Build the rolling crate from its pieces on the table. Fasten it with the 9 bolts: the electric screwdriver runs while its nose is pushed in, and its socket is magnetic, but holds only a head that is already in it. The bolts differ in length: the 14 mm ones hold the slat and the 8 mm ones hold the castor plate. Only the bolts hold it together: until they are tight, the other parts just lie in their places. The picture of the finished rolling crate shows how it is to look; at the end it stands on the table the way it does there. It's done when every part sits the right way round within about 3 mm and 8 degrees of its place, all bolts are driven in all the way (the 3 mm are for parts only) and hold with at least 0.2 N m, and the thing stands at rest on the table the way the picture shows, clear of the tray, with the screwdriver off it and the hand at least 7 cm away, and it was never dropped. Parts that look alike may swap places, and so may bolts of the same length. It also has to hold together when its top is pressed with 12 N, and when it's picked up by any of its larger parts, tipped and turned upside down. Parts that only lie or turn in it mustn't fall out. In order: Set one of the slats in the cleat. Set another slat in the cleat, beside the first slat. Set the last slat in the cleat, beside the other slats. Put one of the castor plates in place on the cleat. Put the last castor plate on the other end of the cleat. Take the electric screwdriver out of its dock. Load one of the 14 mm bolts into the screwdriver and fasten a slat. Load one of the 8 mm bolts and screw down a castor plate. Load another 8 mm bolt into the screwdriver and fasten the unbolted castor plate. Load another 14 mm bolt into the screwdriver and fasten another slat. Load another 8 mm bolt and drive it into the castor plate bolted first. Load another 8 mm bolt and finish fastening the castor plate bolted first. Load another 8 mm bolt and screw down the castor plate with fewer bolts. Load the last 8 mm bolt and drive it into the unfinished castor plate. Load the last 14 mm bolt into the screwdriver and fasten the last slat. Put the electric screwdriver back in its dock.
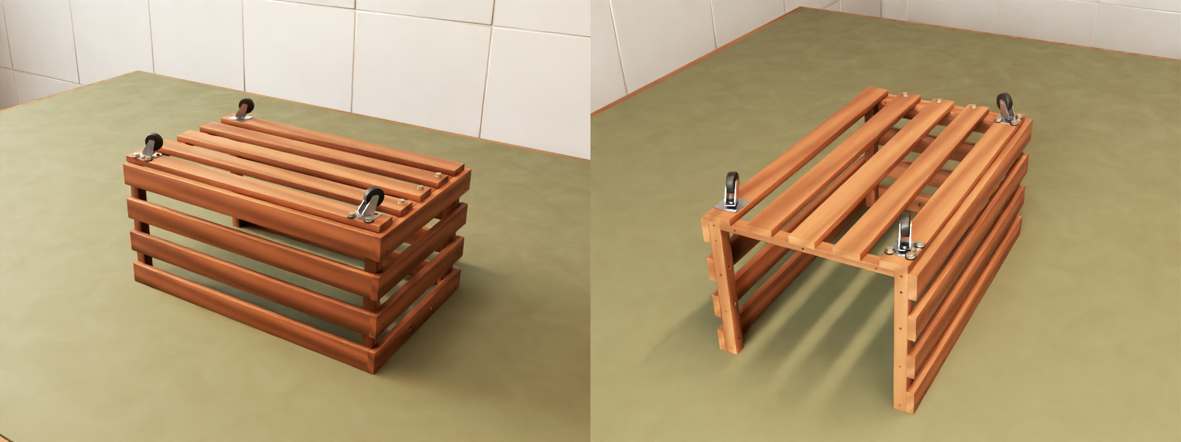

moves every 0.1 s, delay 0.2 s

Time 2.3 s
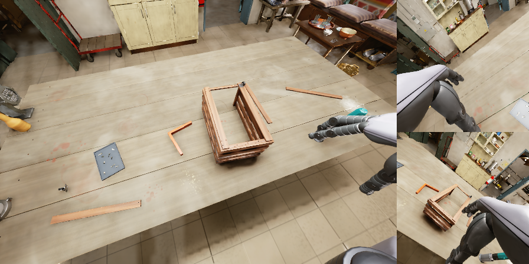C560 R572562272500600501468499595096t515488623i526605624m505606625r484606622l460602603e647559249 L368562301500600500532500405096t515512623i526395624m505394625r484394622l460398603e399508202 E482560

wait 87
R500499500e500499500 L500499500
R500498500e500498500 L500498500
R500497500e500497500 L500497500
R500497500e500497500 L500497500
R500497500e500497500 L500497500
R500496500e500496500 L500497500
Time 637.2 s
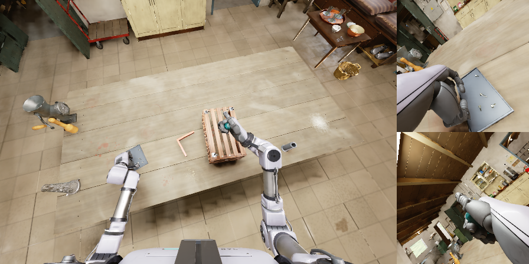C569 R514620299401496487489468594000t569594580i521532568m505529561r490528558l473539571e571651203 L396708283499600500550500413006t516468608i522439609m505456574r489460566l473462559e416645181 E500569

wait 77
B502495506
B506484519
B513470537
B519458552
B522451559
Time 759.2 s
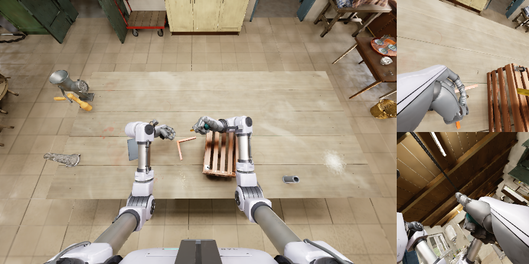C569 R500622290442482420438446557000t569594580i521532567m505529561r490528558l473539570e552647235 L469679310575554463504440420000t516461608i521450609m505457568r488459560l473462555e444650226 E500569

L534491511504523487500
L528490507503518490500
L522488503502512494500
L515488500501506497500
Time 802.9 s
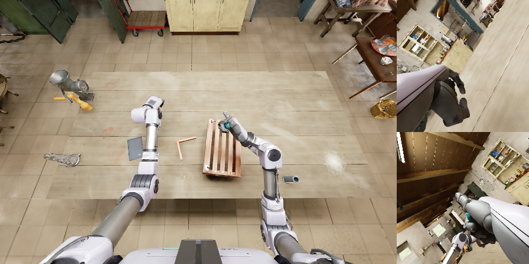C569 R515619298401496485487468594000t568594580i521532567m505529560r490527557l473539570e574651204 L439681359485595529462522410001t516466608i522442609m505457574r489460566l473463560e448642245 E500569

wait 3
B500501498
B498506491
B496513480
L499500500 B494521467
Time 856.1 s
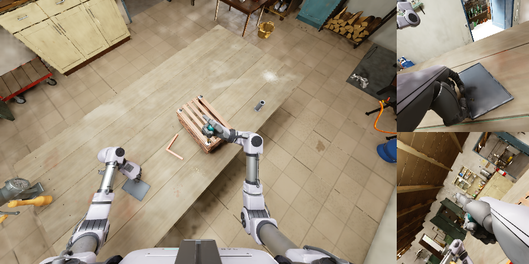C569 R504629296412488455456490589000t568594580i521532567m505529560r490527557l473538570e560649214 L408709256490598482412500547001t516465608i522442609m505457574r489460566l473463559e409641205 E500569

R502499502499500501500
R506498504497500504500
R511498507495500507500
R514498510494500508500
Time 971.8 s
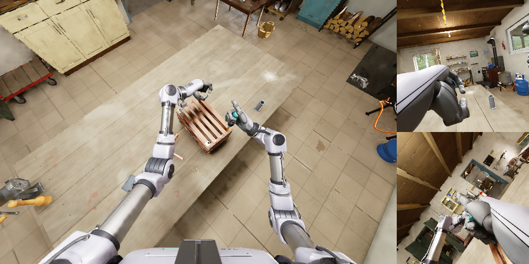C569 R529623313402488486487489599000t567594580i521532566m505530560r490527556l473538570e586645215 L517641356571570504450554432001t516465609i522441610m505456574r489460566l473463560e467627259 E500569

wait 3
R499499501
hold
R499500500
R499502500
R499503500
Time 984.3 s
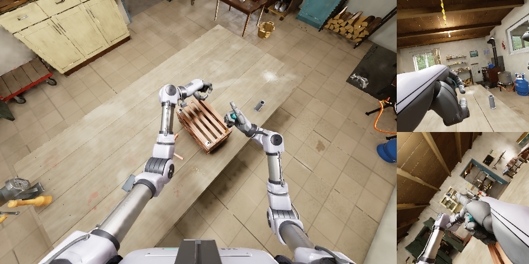C569 R528627313402488486487489599000t567594580i521532566m505530560r490527556l473538570e584646215 L517641356571570504450554432001t516465609i522441610m505456574r489460566l473463560e467627259 E500569

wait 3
R500503500
R499506500
R499508500
R500509500
hold
hold
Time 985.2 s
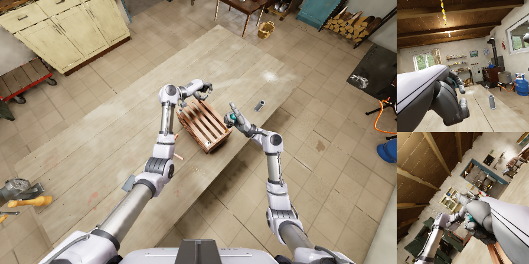C569 R528628313402488486487489599000t567594580i521532566m505530560r490527556l473538570e584646215 L517641357571570504450554432001t516465609i522441610m505456574r489460566l473463560e467627259 E500569

Ri500501497
hold
hold
hold
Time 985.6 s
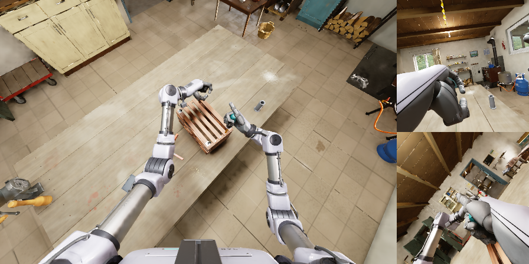C569 R528629314402489486487489599000t568594580i521533566m505530560r490527556l473538570e584646215 L517642357571570504450554432001t516465609i522441610m505456574r489460566l473463560e467627259 E500569

hold
hold
hold
hold
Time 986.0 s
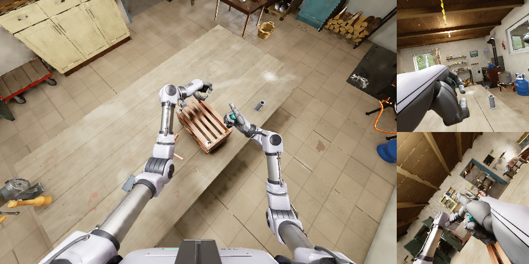C569 R528629314402489486487489599000t568594580i521533566m505530560r490527556l473538570e584646215 L517641357571570504450554432001t516465609i522441610m505456574r489460566l473463560e467627259 E500569

hold
hold
hold
hold
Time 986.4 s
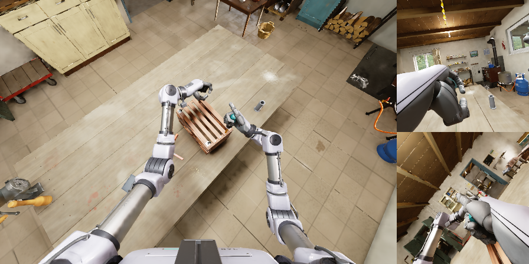C569 R528629314402489486487489599000t568594580i521533566m505530560r490527556l473538570e584646215 L517641357571570504450554432001t516465609i522441610m505456574r489460566l473463560e467627259 E500569

hold
hold
hold
hold
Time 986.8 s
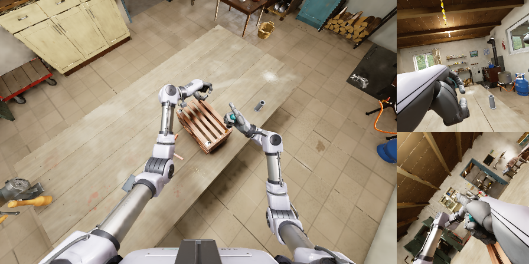C569 R528629314402489486487489599000t568594580i521533566m505530560r490527556l473538570e584646215 L517641357571570504450554432001t516465609i522441610m505456574r489460566l473463560e467627259 E500569

hold
hold
hold
hold
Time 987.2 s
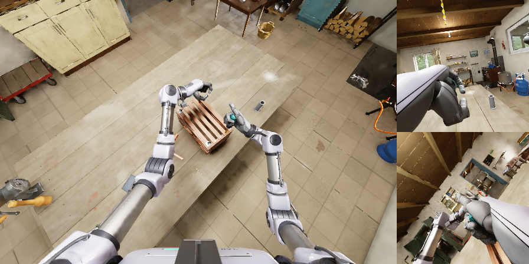C569 R528629314402489486487489599000t568594580i521533566m505530560r490527556l473538570e584646215 L517641357571570504450554432001t516465609i522441610m505456574r489460566l473463560e467627259 E500569

hold
hold
hold
hold
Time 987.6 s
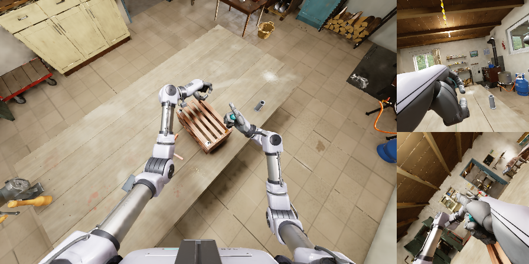C569 R528629314402489486487489599000t568594580i521533566m505530560r490527556l473538570e584646215 L517641357571570504450554432001t516465609i522441610m505456574r489460566l473463560e467627259 E500569

hold
hold
hold
hold
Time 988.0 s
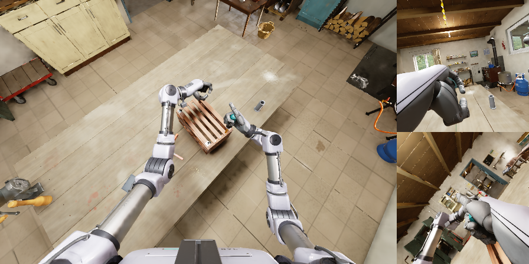C569 R528629314402489486487489599000t568594580i521533566m505530560r490527556l473538570e584646215 L517641357571570504450554432001t516465609i522441610m505456574r489460566l473463560e467627259 E500569

hold
hold
hold
hold
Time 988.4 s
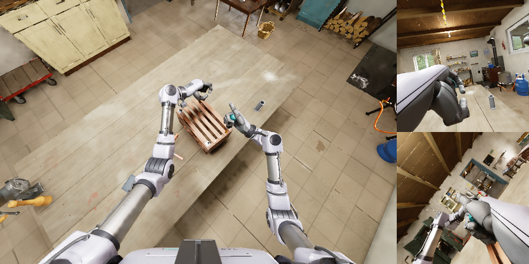C569 R528629314402489486487489599000t568594580i521533566m505530560r490527556l473538570e584646215 L517641357571570504450554432001t516465609i522441610m505456574r489460566l473463560e467627259 E500569

hold
hold
hold
hold
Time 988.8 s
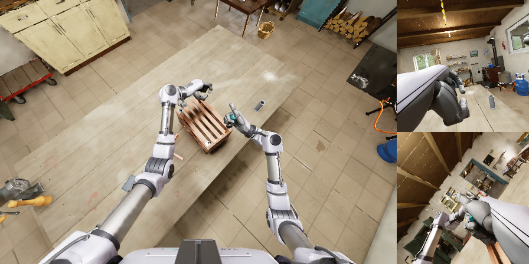C569 R528629314402489486487489599000t568594580i521533566m505530560r490527556l473538570e584646215 L517641357571570504450554432001t516465609i522441610m505456574r489460566l473463560e467627259 E500569

hold
hold
hold
hold
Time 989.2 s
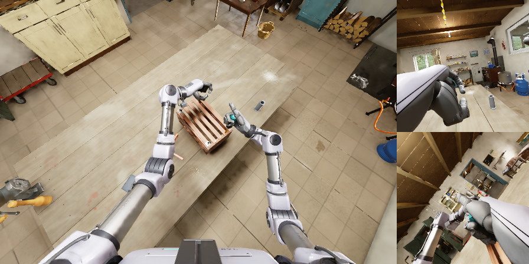C569 R528629314402489486487489599000t568594580i521533566m505530560r490527556l473538570e584646215 L517641357571570504450554432001t516465609i522441610m505456574r489460566l473463560e467627259 E500569

hold
hold
hold
hold
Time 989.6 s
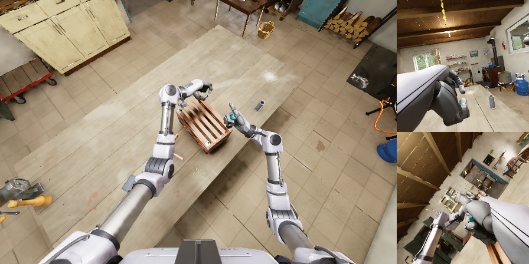C569 R528629314402489486487489599000t568594580i521533566m505530560r490527556l473538570e584646215 L517641357571570504450554432001t516465609i522441610m505456574r489460566l473463560e467627259 E500569

hold
hold
Rl500500497
hold
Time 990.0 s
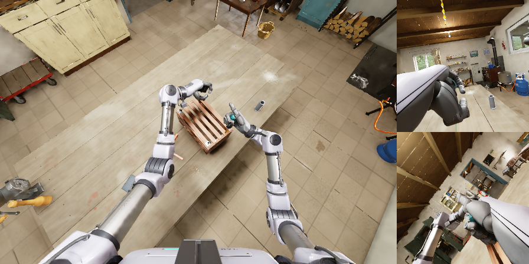C569 R528629313402489485487489598000t568594580i521532565m505529560r490527556l473538569e584646215 L517641357571570504450554432001t516465609i522441610m505456574r489460566l473463560e467627259 E500569

hold
hold
hold
hold
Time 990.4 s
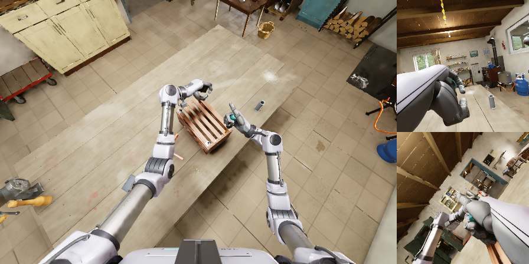C569 R528629314402489486487489599000t568594580i521532565m505530560r490527556l473538570e584646215 L517641357571570504450554432001t516465609i522441610m505456574r489460566l473463560e467627259 E500569

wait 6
R500502500
R500499500
R500498500
R500499500
hold
hold
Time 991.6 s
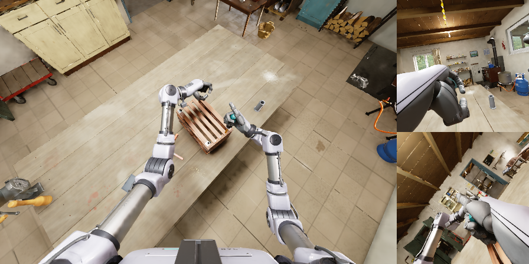C569 R528629314402489486487489599000t568594580i521532565m505530560r490527556l473538569e584646215 L517641356571570504450554432001t516465609i522441610m505456574r489460566l473463560e467627259 E500569

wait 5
R499500498501500500500
R497500494503500499500
R495501490506500498500
R494501487509499496500
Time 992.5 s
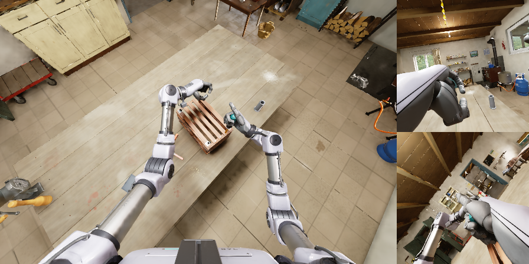C569 R527629313402489486487488598000t568594580i521532565m505530560r490527556l473538569e584646214 L517641357571570504450554432001t516465609i522441610m505456574r489460566l473463560e467627259 E500569

R493502484510499495500
R492502484511500496500
R492503484511500495500
R493505484511500494500
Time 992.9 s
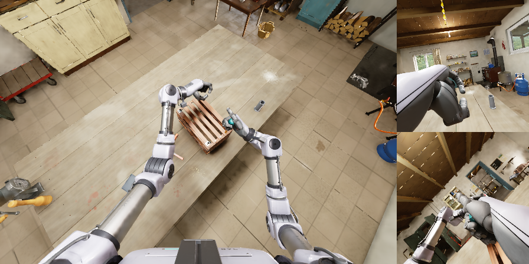C569 R525630307401496484486476596000t567594580i521532565m505530560r490527556l473538569e583646211 L517641356571570504450554432001t516465609i522441610m505456574r489460566l473463560e467627259 E500569

R493507484512500494500
R493508485511500495500
R494507488509500495500
R497504493506499497500
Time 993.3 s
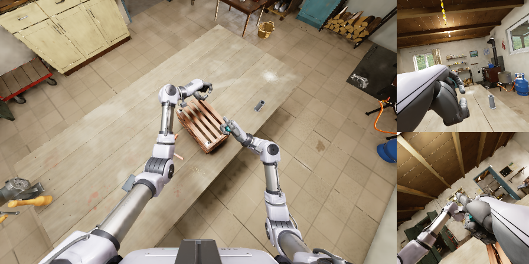C569 R522633300401506485484462591000t567594580i521532565m505530560r490527556l473538569e582647205 L517641356571570504450554432001t516465609i522441610m505456574r489460566l473463560e467627259 E500569

R499500498
R499497499
R499495499
R499493498
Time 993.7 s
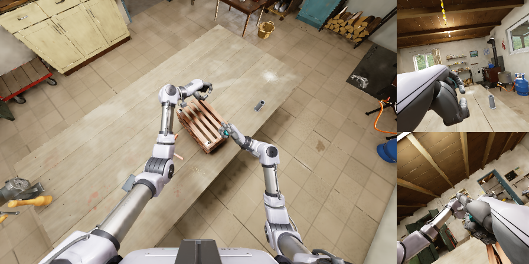C569 R521635297402509485482457589000t567594580i521532566m505530560r490527556l473538569e581647203 L517641356571570504450554432001t516465609i522441610m505456574r489460566l473463560e467627259 E500569

R499493498500500499500
hold
hold
hold
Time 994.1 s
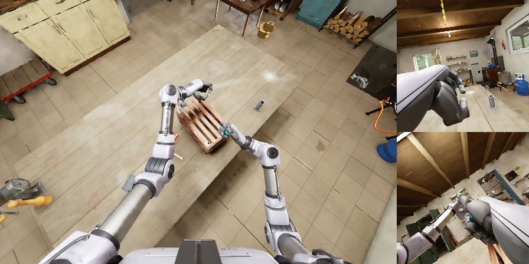C569 R520632296402510485482457589000t567594580i521532565m505530560r490527556l473538569e581647202 L517641356571570504450554432001t516465609i522441610m505456574r489460566l473463560e467627259 E500569

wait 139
R500498500 L499500500
R501494500500501500500 L494499497499499501500
R502489503499501500500 L486499494499497503500
R506482509496502502500 L476498490498495506500
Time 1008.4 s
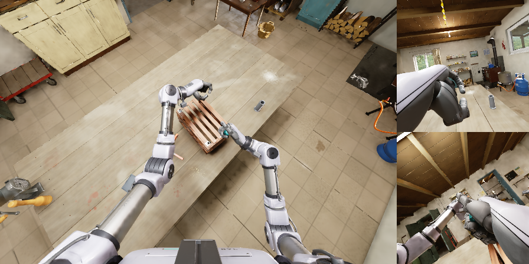C569 R520632296402509485482457589000t567594580i521532565m505530560r490527556l473538569e581647202 L517641356571570504450554432001t516465609i522441610m505456574r489460566l473463560e467627259 E500569

R510475518493504504500 L466498487497493509500
R515473528489506505500 L459498483496491510500
R518473534486508507500 L454500480495490511500
R518477536486508508500 L453501480495490512500
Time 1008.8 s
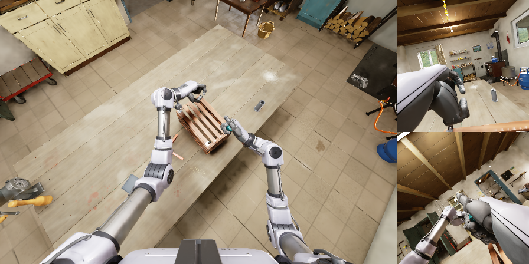C569 R522625300401505488487462592000t567594580i521532565m505530560r490527556l473538569e583647205 L507641352565576507451548427001t516465609i522441610m505456574r489460566l473463560e466632254 E500569

R517483534486508508500 L452501480495491512500
R513491526490506505500 L453502481495491512500
R509496518493505503500 L452504481495490512500
L452506481495490512500
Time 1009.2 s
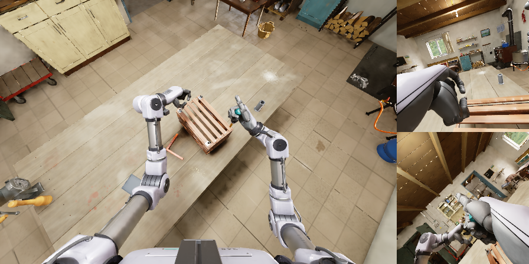C569 R530615315400492498500481598000t567594580i521532565m505530560r490527556l473538569e585646213 L487641344550586510456535417001t516465609i522441610m505456574r489460566l473463560e461638246 E500569

R501500502 L454507481495491512500
R500500500500500500500 L454508481495491512500
L454509481495490512500
L454510481495490512500
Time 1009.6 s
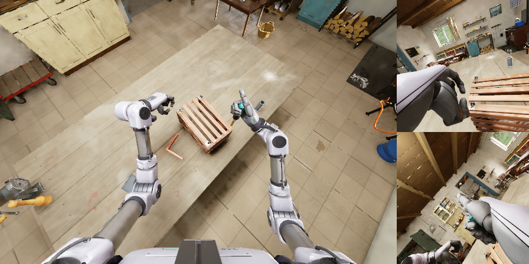C569 R532613320401489503505487599000t567594580i521532565m505530560r490527556l473538569e585646215 L466644335533594510464522409001t516465609i522441610m505456574r489460566l473463560e452642239 E500569

L455511480495491512500
L455512479495491512500
L457512480496491511500
L459512483496491510500
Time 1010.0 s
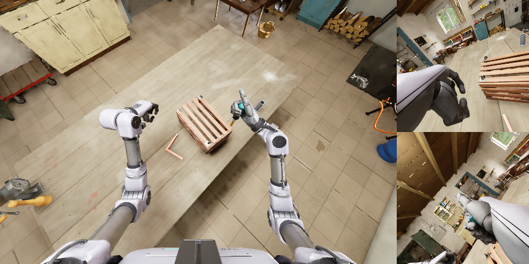C569 R532614320401489503504487599000t567594580i521532565m505530560r490527556l473538569e585645215 L445648327515599507475510404001t516465609i522441610m505456574r489460566l473463560e441645232 E500569

L464511486496492509500
R500499501 L474509490497494507500
L484506493498497505500
L493503497
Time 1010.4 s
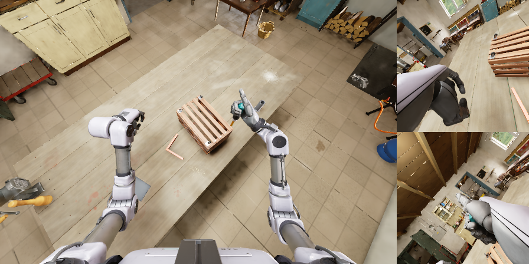C569 R532614320401489503504487599000t567594580i521532565m505530560r490527556l473538569e585645215 L427653319500600502487502401001t516465609i522441610m505456574r489460566l473463560e430645225 E500569

L498501499500499501500
L500500500
hold
hold
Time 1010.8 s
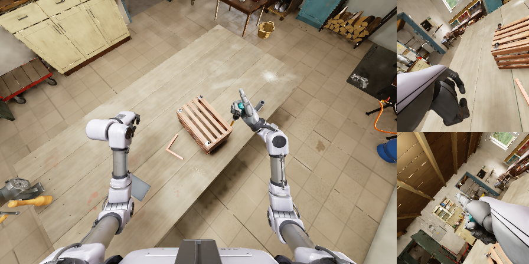C569 R532613320401489503504487599000t567594580i521532565m505530560r490527556l473538569e585646215 L423655317495600500490500400001t516465609i522441610m505456574r489460566l473463560e427645222 E500569

hold
B501499500
B505494500
B512486500
B519477500
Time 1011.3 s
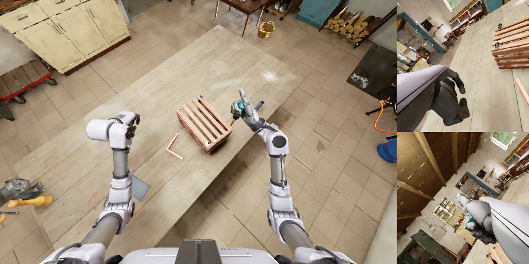C569 R532613320401489503504487599000t567594580i521532565m505530560r490527556l473538569e585645216 L423655317495600500490500400001t516465609i522441610m505456574r489460566l473463560e427645223 E500569

B525469501
B531462501
B535457501
B539452501
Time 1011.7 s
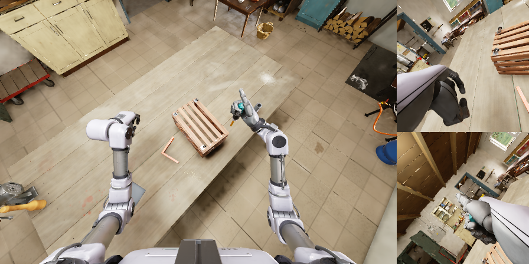C569 R532615323401488503505488599000t567594580i521532565m505530560r490527556l473538569e584647217 L422656319495600500490500401001t516465609i522441610m505456574r489460566l473463560e427646225 E500569

B541450501
B543449501
B544448501
B542450501
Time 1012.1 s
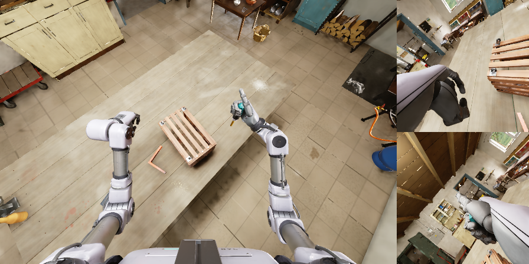C569 R530615324401489503504487599000t567594580i521532565m505530560r490527556l473538569e582647219 L420657320495600500491500400001t516465609i522441610m505456574r489460566l473463560e425647226 E500569

B540450501
B537454500
B533460500
B528467501
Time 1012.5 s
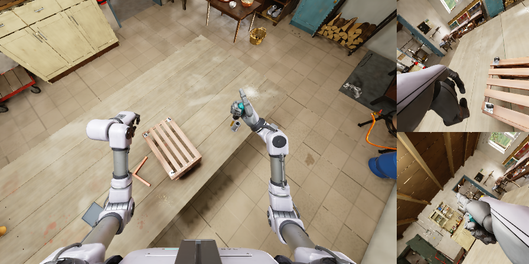C569 R531617324401489504505487599000t567594580i521532565m505530560r490527556l473538569e583649219 L422658322495600500490500401001t516465609i522441610m505456574r489460566l473463560e426649227 E500569

B521474501
B515481500
B508490500
hold
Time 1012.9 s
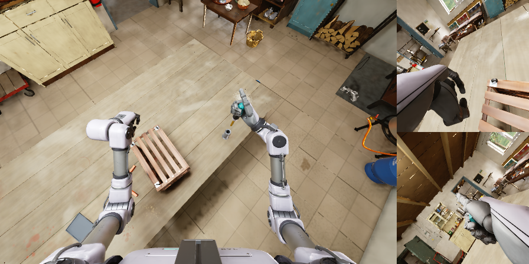C570 R528618322401489503504487599000t567594580i521532565m505530560r490527556l473538569e580651217 L418660319495600500490500400001t516465609i522441610m505456574r489460566l473463560e423650224 E500569

hold
hold
hold
hold
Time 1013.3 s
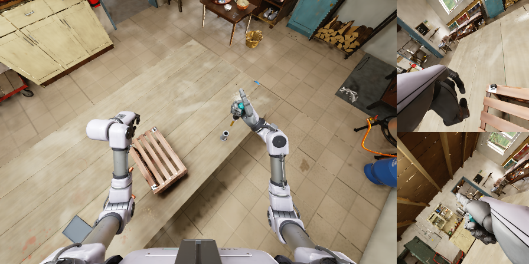C569 R528616322401489503504487599000t567594580i521532565m505530560r490527556l473538569e581648218 L419657318495600500491499400001t516465609i522441610m505456574r489460566l473463560e423648224 E500569

hold
hold
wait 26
R500502500
R500507500
